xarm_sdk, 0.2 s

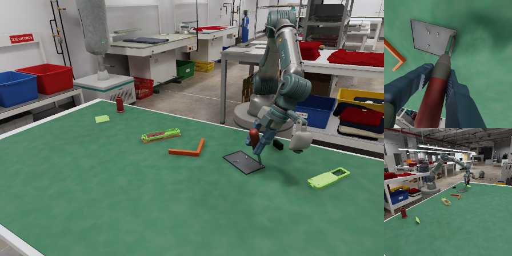R 632 155 108, 20 -35 -91, 56 81 -19, 32. Base. Camera 1449 383 588, -78 -47 -43, -50 86 -2
arm.set_servo_cartesian([631.8, 155.0, 108.0, -168.4, 21.2, 149.4])
arm.set_gripper_position(299)
base.move(0.0, 0.0, 0.0)

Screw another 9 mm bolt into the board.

arm.set_servo_cartesian([642.4, 144.8, 100.2, -165.9, 14.6, 143.8])
arm.set_gripper_position(185)
